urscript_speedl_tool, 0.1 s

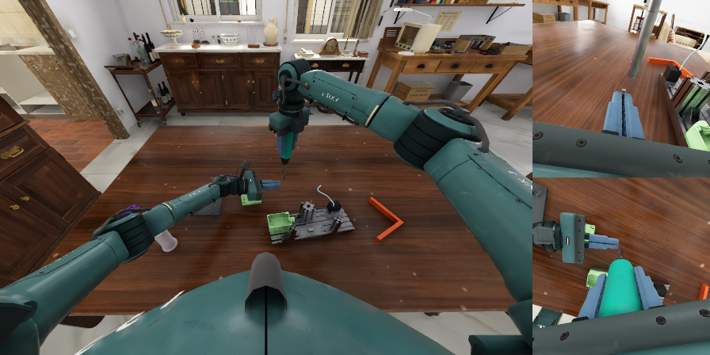R 64 333 464, 0 100 1, 80 0 60, 36. L 41 507 466, 95 22 24, 24 1 -97, 2. Base. Head 0 45. Camera 577, 0 71 71, 100 0 0

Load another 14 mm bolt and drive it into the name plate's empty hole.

speedl(in_tool([0.000, 0.000, 0.000, 0.00, 0.00, 0.00]), a=5) # right
rq_move(254) # right
speedl(in_tool([0.005, 0.008, 0.020, 0.02, 0.15, -0.06]), a=5) # left
rq_move(255) # left
set_base([0.000, 0.000, 0.00])
set_head([0.00, 0.00])
